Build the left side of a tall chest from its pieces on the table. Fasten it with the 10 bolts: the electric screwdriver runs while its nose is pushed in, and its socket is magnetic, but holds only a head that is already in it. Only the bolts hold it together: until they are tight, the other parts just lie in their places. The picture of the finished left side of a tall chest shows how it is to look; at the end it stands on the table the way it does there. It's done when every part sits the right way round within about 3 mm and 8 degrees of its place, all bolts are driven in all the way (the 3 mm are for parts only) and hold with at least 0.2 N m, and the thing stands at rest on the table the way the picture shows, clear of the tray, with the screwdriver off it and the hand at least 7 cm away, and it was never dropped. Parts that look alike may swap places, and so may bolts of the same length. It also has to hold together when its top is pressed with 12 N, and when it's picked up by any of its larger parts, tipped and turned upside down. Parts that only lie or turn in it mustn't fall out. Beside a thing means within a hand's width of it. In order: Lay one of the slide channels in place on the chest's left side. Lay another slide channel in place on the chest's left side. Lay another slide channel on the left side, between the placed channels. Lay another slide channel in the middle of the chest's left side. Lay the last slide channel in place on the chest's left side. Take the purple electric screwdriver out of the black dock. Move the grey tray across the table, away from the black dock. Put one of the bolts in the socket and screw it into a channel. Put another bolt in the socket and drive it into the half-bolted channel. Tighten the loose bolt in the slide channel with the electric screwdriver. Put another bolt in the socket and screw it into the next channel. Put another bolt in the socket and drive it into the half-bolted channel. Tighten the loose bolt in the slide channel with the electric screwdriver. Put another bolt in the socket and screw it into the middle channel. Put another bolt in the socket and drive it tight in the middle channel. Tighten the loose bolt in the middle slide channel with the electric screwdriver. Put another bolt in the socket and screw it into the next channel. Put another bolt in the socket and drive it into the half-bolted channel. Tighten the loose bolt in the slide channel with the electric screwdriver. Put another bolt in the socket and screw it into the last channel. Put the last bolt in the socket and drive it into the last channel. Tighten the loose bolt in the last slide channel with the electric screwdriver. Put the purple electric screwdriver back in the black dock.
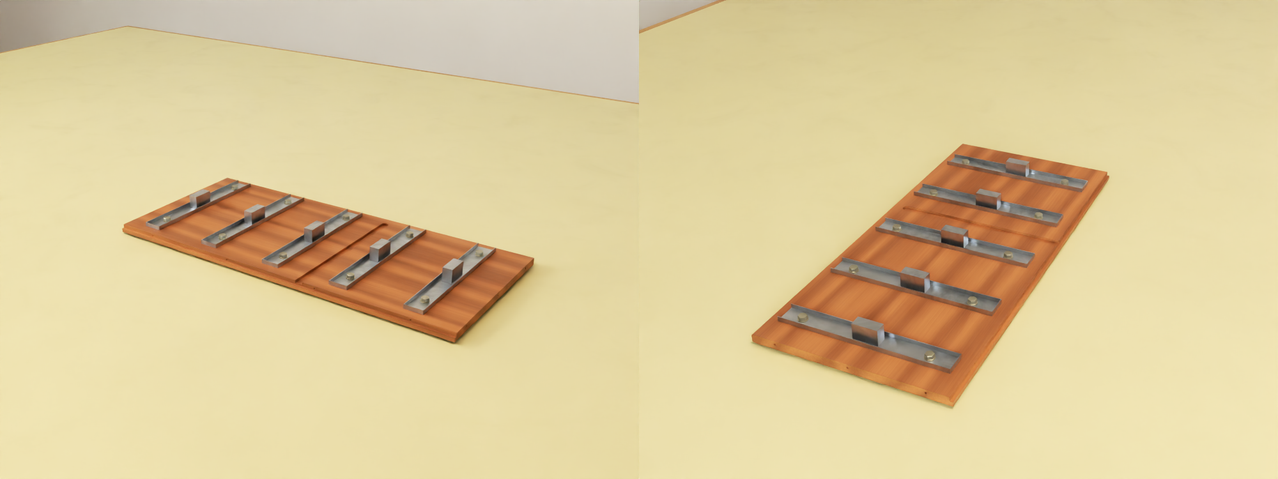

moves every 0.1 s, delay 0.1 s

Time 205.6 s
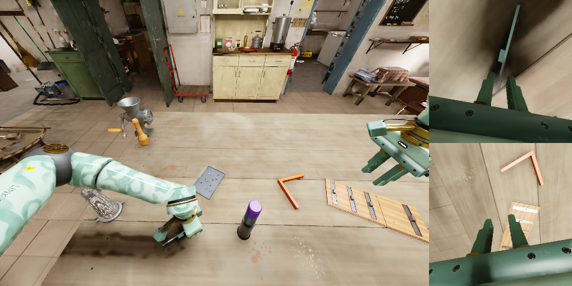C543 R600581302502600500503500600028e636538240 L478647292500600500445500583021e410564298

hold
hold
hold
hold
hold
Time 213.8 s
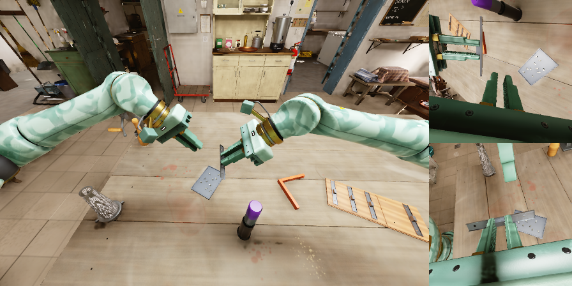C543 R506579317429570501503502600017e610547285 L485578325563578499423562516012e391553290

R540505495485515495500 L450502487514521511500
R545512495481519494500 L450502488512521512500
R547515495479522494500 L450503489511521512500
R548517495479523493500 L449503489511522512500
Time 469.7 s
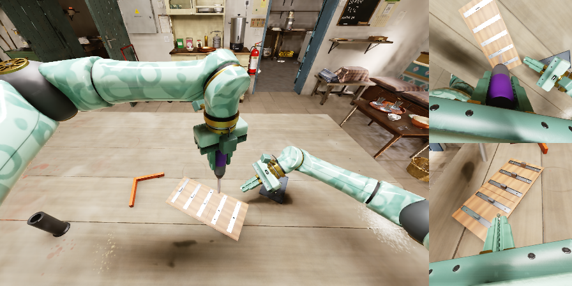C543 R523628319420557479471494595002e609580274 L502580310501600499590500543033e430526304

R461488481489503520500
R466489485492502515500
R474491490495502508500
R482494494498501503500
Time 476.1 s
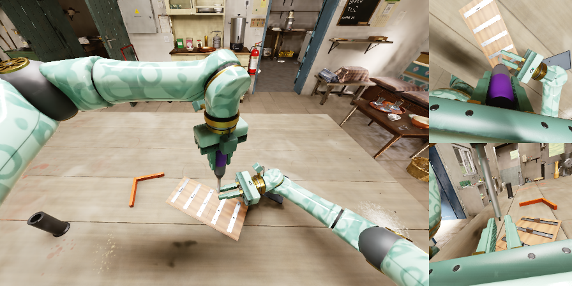C543 R502619311403501475475501597016e594599267 L502580310501600499590500543033e430526304

hold
R502500500 L500498500
R506500501 L499496500
R510502501501500497500 L498497503
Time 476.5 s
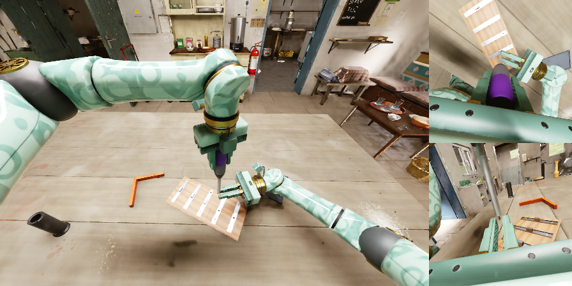C543 R502620311403502475475502597010e594599267 L502579310501600499590500543033e430526304

R513508499504499489500 L495503508
R513516495506499479500 L492514513
R509524490509498469500 L489526519
R505528488510497463500 L488533522
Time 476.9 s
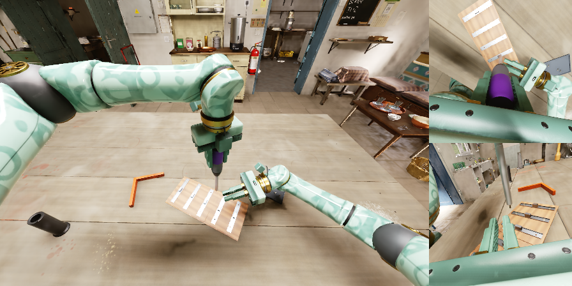C543 R507625310406524475474501597010e600595267 L500583315501600499590500543033e428527304

R505528488510497463500 L488534523
R505526491509498469500 L489531519
R503523495506499480500 L492526514
R501519497503499490500 L495520508
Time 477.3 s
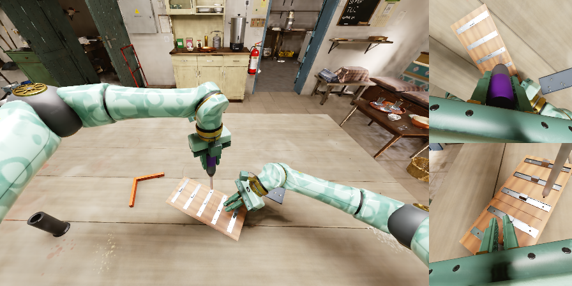C544 R509636305430568479471500596010e605584274 L495598324501600499590500543033e425535305

R501515498 L498511503
R500512498500500499500 L500505500
R500509499
R499506499
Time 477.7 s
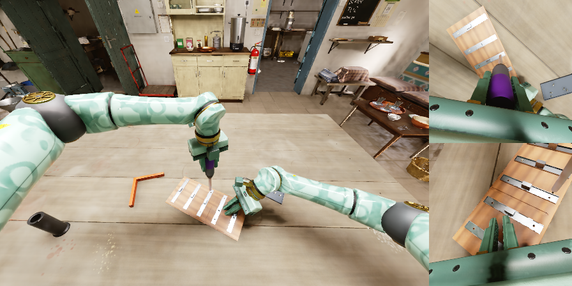C543 R509643305433572479471501596010e603585275 L494603325501600499590500543033e425539305

R500504500 L500498500
R500505500
hold
hold
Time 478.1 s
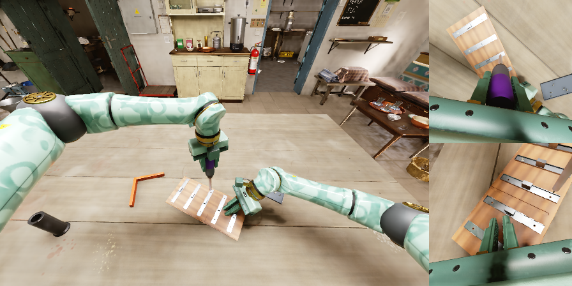C543 R509643305433571479471501596010e602585275 L494603326501600499590500543033e425539305

hold
hold
hold
hold
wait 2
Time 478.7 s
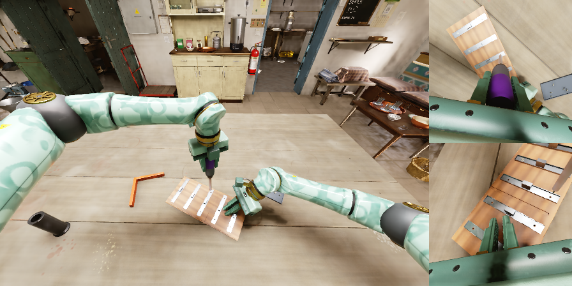C543 R509643305433571479471501596010e602585275 L494603326501600499590500543033e425539305

hold
hold
hold
hold
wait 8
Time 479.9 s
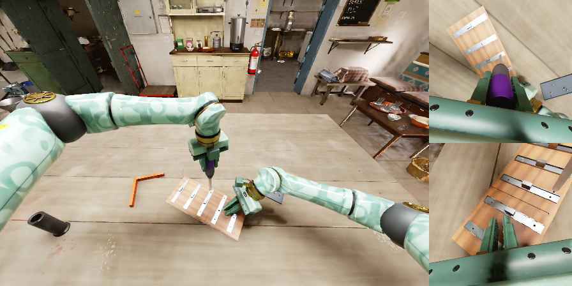C543 R509643305433571479471501596010e602585275 L494603326501600499590500543033e425539305

hold
hold
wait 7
L501501500
L501504499
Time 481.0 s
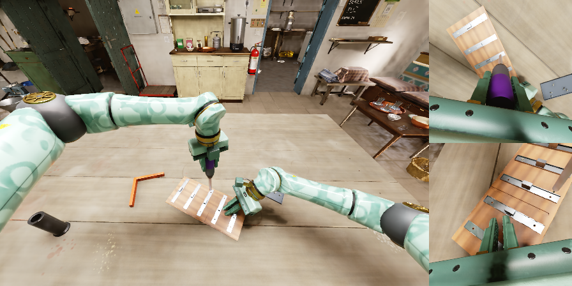C543 R509643305433571479471501596010e602585275 L494603326501600499590500543033e425539305

L501505499
L501504500
L501502500
L500501500
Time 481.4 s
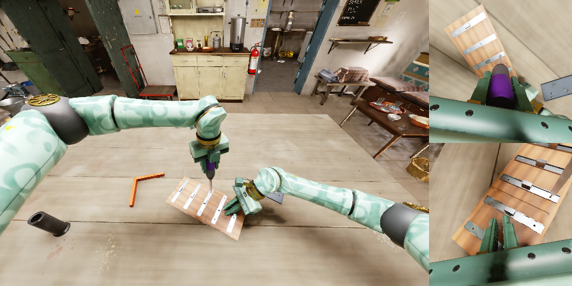C543 R509643305433571479471501596010e602585275 L495605325501600499590500543033e425540305

L500501500
L500502500
L500502500
L500501500
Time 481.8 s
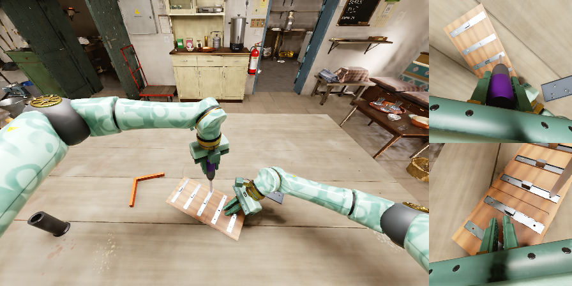C543 R509643305433571479471501596010e602585275 L495606325501600499590500543033e426541306

hold
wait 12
L499500500
L499501500
L499501500
